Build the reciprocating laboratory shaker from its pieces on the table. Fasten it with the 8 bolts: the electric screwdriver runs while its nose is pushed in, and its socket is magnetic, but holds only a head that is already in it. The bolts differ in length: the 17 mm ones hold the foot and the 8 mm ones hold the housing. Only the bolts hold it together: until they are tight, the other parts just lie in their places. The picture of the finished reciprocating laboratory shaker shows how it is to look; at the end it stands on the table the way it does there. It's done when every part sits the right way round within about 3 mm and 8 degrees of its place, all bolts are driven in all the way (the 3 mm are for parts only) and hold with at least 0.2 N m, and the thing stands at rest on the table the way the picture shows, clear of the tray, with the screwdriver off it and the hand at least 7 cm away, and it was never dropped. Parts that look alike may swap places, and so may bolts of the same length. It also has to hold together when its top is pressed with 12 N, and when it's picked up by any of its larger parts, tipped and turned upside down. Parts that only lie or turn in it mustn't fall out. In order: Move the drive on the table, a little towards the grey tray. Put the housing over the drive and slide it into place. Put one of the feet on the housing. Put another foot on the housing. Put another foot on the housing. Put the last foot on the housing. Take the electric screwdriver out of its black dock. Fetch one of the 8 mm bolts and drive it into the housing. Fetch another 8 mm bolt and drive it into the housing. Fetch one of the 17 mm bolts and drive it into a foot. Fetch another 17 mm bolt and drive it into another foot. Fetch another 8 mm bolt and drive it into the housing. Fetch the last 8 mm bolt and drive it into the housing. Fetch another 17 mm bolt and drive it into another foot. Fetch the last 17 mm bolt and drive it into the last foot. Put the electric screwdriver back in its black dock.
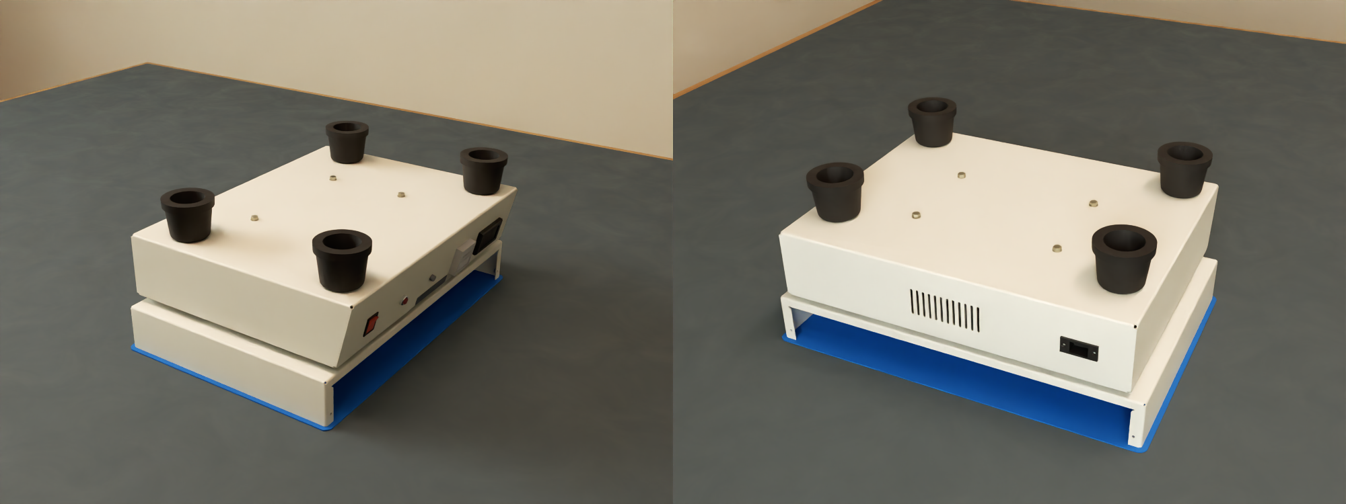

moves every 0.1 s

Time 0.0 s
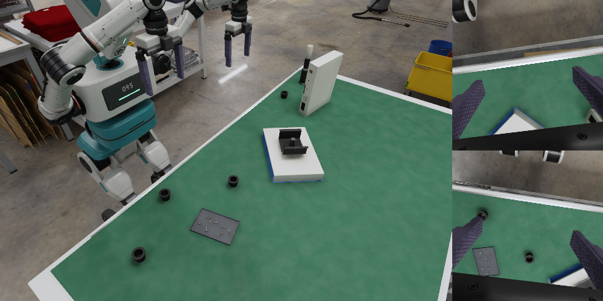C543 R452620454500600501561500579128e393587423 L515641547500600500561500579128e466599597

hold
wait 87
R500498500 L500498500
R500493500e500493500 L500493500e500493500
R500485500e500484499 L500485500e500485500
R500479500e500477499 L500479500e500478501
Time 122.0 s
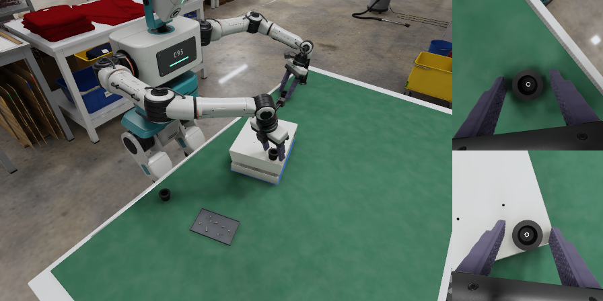C543 R548681437526594523566500425064e455614417 L581706580468594487463500593064e535622615

hold
L500500500500500500460
L500500500500500500490
L500500500500500500490
L500500500500500500490
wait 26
R500498500 L500497499
R500493500 L500492498
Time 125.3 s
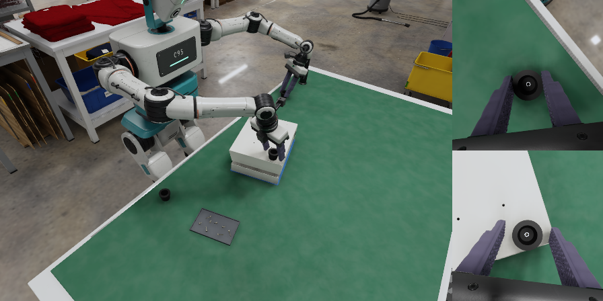C543 R548681437526594523566500425064e455614417 L581705580468594487463500593040e535622615

R499486500 L499486493500499500500
R498481500 L499482486500498500500
R492480499501498501500 L498481476500497500500
R483483498503495502500 L498482466500496500500
R471491497505492503500 L497484458500496500500e509495488
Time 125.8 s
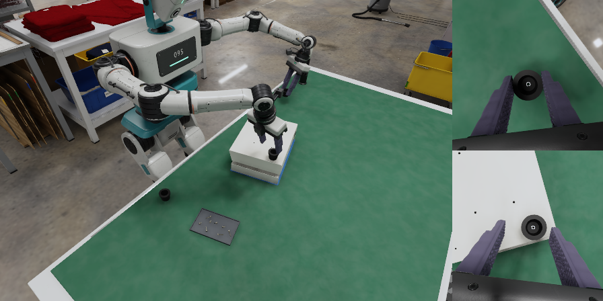C543 R544672437524594526569502428064e453609414 L580697570469594486459500591040e536621614

R461499496507488504500 L496486453500495501500
R453506495508485504500 L495489452500495500500
R449511494509483505500 L496489452499495500500
R448511492510482503500 L496488453499494500500e512496481
R448512491510480502500 L496488453499494500500
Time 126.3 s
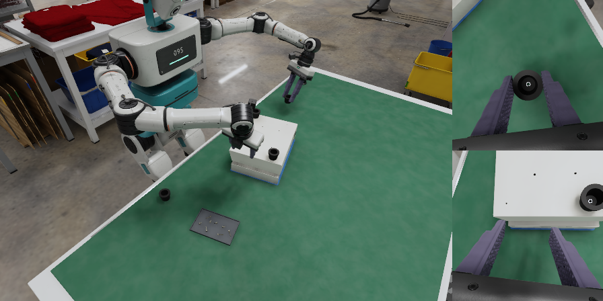C543 R515675433507589546587517455064e438614403 L578689541471594483449500586040e542619604

R449513489509479500500 L496488452500495500500
R451515488508478498500 L496488452500495500500
R452516486506477496500 L496488452499494500500e511495474
R452517484505477494500 L496489452499494500500
R453517483502477493500 L496488453500495500500
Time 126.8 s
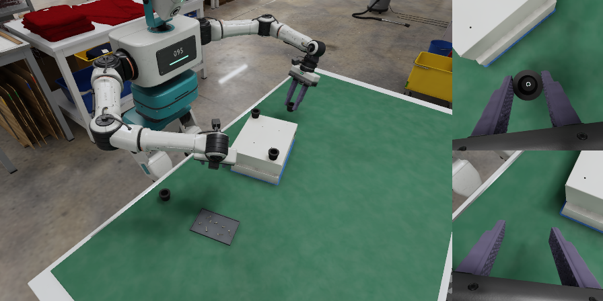C543 R488683425491583556599512497064e422622397 L576682514472594480440500580040e549617589

R453517482499477492500 L495488452500495500500
R453516481497479492500 L496490456499495499500
R452516481495481493500 L496490462499495499500
R452514482493482494500 L497492471499496500500
R452512483492483495500 L499495480
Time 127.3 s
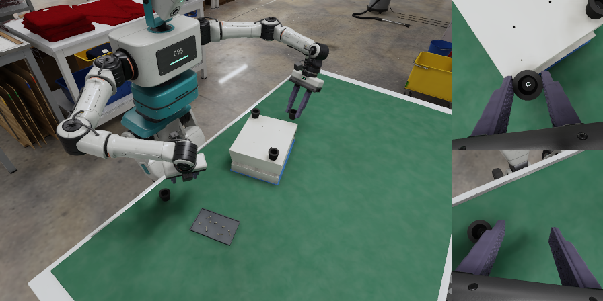C543 R462692415485589543594499534064e400624394 L573677493474594477434500575040e552616573

R455510484492485496500 L500498489500499500500
R461509486493487497500
R470507489495490498500 L500500500
R480504493496494499500
R489502496498497500500
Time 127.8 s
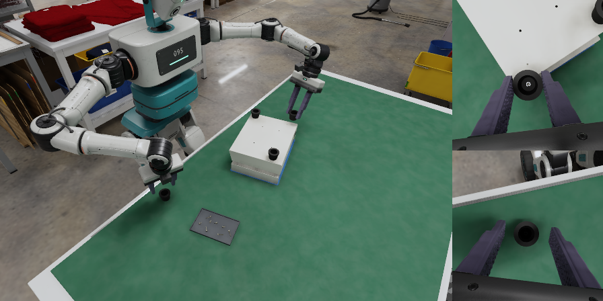C543 R445696408483594530586499552064e383622396 L573677491474594477433500574040e552616571

hold
hold
hold
hold
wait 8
L498500499
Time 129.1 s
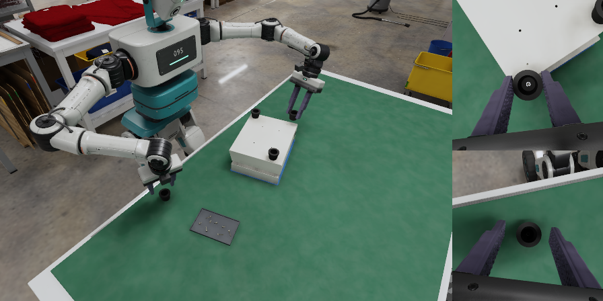C543 R444696408482594530585499552064e382622396 L573677491474594477433500574040e552616571

L496501497
L493503494
L490504492
L489505492
L490505492
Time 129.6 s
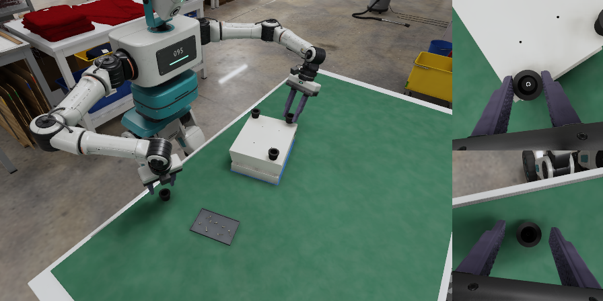C543 R444696408482594530585499552064e382622396 L569679487474594477433500574040e552616570

L493505494499500500500
L496505497
L499503499
L500502499
hold
